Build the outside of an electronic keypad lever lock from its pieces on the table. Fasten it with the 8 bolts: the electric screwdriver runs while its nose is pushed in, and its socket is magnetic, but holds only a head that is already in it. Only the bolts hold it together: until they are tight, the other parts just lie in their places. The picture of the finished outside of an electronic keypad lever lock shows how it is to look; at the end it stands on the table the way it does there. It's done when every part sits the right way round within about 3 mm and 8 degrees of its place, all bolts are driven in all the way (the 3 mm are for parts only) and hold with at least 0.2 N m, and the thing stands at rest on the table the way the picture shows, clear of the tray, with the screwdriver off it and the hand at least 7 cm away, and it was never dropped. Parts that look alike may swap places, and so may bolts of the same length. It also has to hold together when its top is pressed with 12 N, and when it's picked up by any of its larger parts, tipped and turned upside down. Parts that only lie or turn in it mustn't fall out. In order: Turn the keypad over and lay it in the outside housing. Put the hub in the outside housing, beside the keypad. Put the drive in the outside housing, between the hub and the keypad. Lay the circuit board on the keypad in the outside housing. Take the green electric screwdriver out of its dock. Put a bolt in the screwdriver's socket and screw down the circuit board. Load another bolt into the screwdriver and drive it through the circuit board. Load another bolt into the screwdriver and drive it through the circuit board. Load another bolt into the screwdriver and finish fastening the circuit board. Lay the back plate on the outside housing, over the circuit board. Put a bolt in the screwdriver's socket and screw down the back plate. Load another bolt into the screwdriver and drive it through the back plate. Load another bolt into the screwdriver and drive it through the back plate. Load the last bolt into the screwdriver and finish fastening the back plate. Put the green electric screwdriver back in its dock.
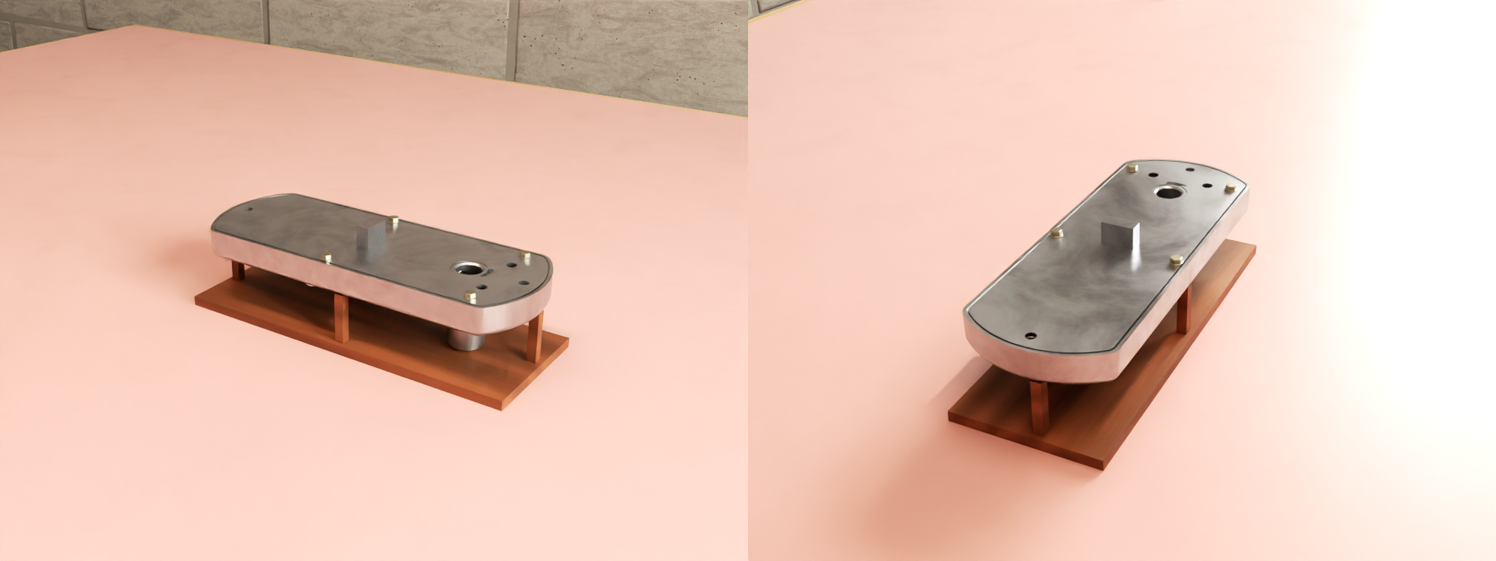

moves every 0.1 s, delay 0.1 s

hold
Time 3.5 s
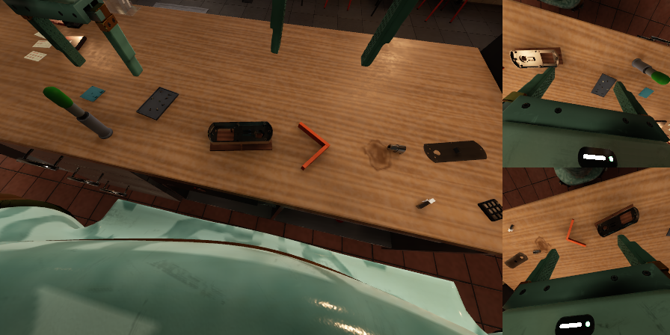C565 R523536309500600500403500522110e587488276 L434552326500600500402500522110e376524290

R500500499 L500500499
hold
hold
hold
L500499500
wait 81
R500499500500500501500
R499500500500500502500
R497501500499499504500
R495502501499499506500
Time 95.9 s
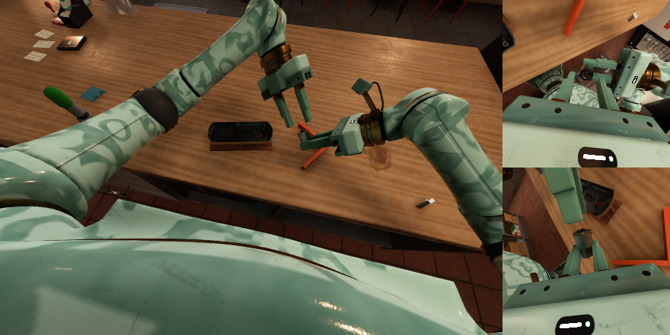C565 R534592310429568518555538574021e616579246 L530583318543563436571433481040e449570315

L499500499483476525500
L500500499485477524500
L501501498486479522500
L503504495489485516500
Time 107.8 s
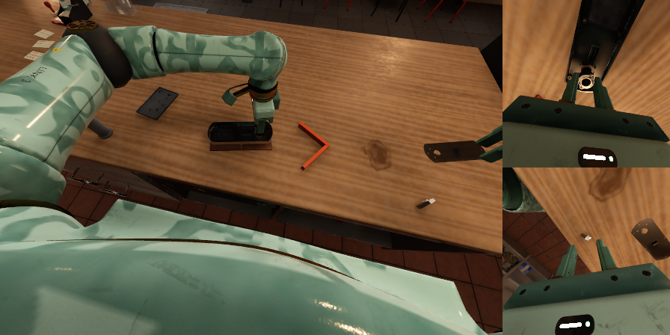C565 R622577295491599486551516584037e635542233 L507608335500600500489500599027e436546324

L499504500
L499505500
L500505499
L500505499
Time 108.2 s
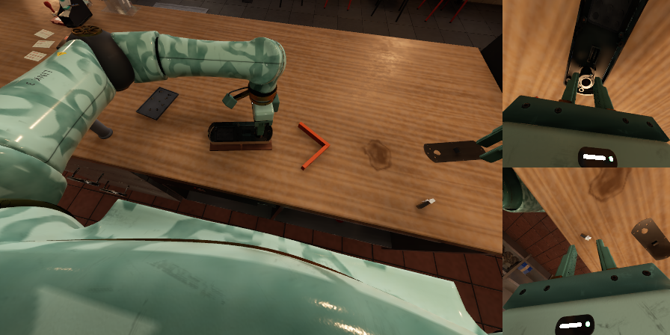C565 R622577295491599486551516584037e635542233 L507610335499600500489500599027e436547323

L499504500
L499504500
L500504499
L500505499
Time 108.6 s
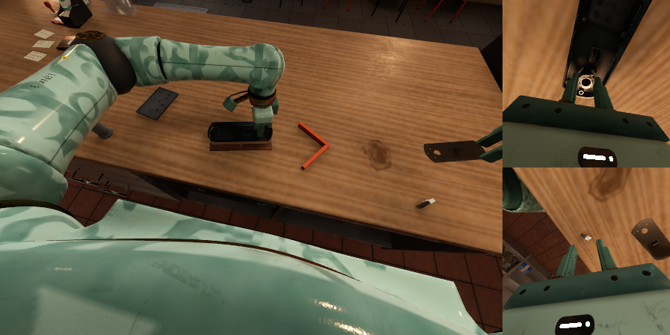C565 R622577295491599486551516584037e635542233 L507613335500600500489500599027e436549323

L500505500
L499504500
L499503499
L499502499
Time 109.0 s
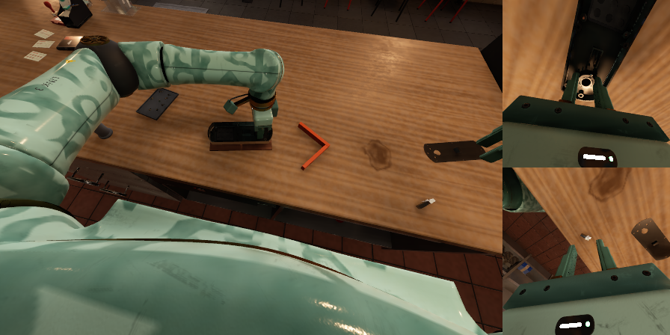C565 R622577295491599486551517584037e635542233 L507615335500600500489500599027e436551323

hold
L499501499500500501500
hold
hold
L499501499500500500515
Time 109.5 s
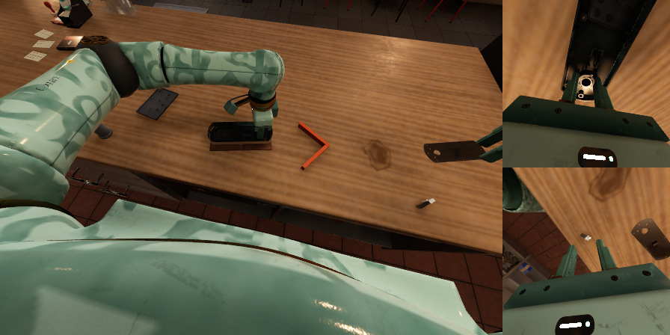C565 R622577295491599486551517584037e635542233 L507615335499600500489500599027e436551323

L499501499500500500506
hold
L500498500
L500495500
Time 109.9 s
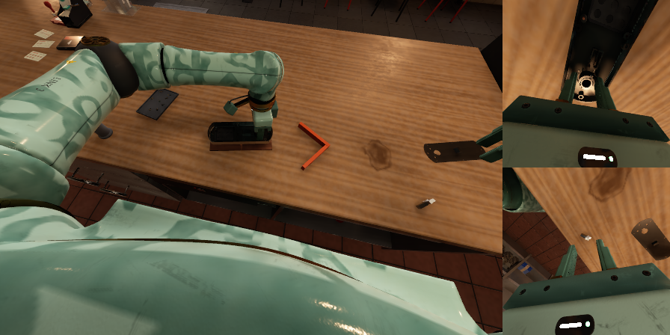C565 R622577295491599486551517584037e635542233 L507616335499600500489500599033e436551323

L500488500
L500482500
L500482499
L500486499
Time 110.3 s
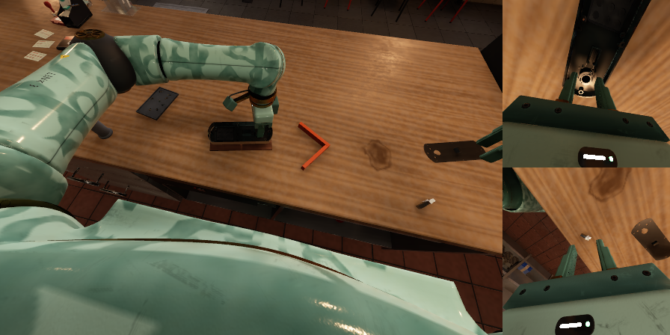C565 R622577295491599486551516584037e635542233 L507611335499600500489500599033e436548323

L500492500
hold
hold
hold
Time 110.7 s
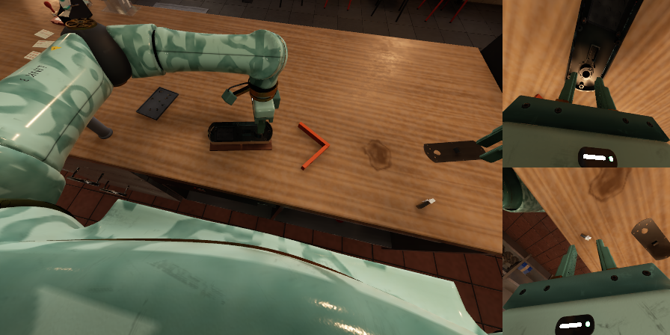C565 R622577295491599486551517584037e635542233 L507607335499600500489500599033e436545324

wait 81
R499500499500501500500 L500498499
R499501499501503500500 L499495499
R500504498502508499500 L497491500
R500506496502512499500 L493488501
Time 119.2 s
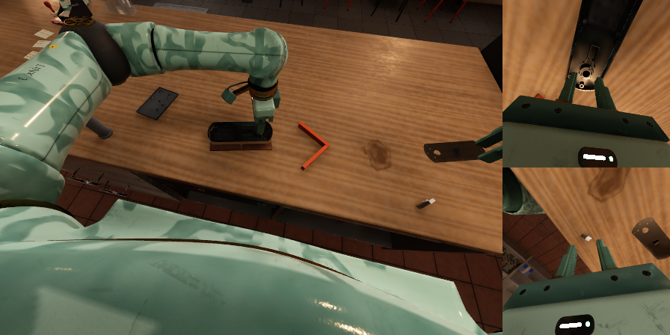C565 R622577295491599487553516583037e635542232 L507607335499600500489500599033e436545324

R499508494503517499500 L485487503
R498510494504522498500 L477486505
R498511493504524497500 L468487507
R499512492505525497500 L460490510
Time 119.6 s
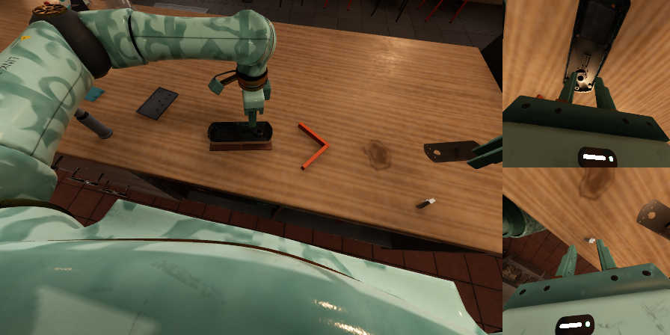C565 R621582292491599495576510564037e636542226 L498600337500600501489499599033e429541324

R499513492505526498500 L456493511
R499512493505526498500 L455494511
R499512493505525498500 L455494511
R499512492504525498500 L456494511
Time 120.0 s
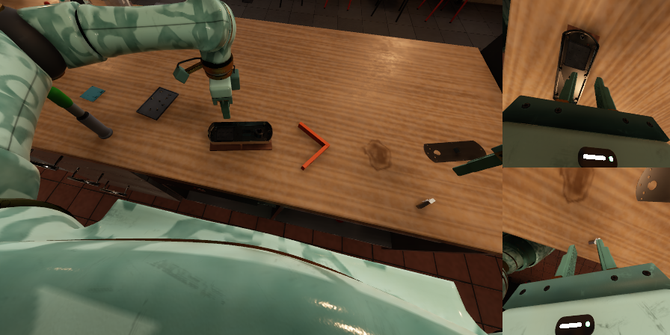C565 R621588289495600505596503529037e636539216 L479597342500600501489499599033e413539319

R499512492504525497500 L462495509
R500513491505526497500 L468496508
R500513491505526498500 L477497506
R500512491505525498500 L486498503
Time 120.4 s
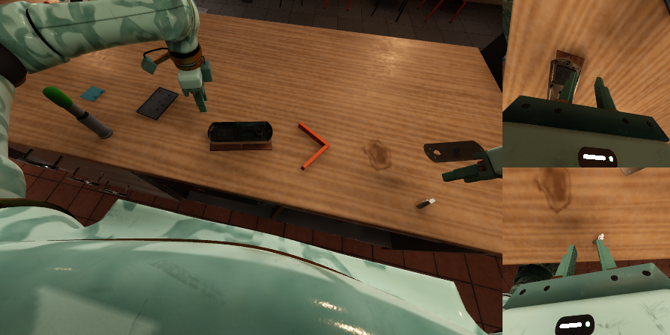C565 R621594286502599513599499490037e636534209 L463595346500600500489500599033e400538313

R500512492504525497500 L493499502
R500512492504526497500
R500512491505526498500
R500512491505525498500 L500499499
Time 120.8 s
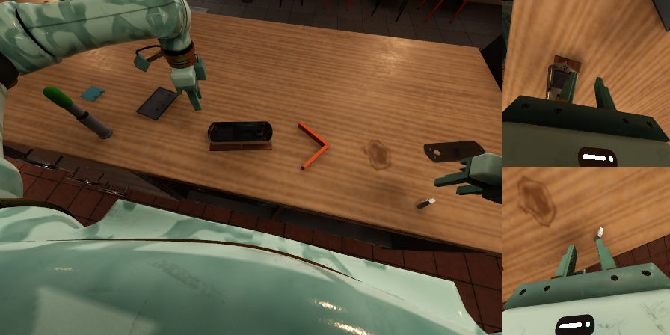C565 R621600282512598516588497452037e636531206 L460595346499600500489500599033e397538311

R500513491504525497500
R500513491504525497503
R500514490504522498500
R500515491503518498496
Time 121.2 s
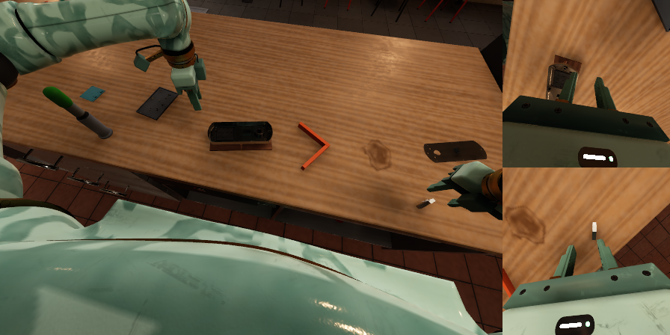C565 R621605279521596517566498425040e636531205 L460595346499600500489500599033e397538311

R500516492502513499500
R499517492502509499500
R499514494501505499500
R499510496
